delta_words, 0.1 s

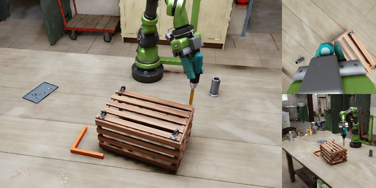R 173 488 747, 31 88 -36, -75 0 -66, 34. Camera 805, -1 61 79, 100 1 0

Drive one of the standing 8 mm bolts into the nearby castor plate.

R left 7 down 8 near 15 tipnear 1 cw 5 tipright 1 close 10
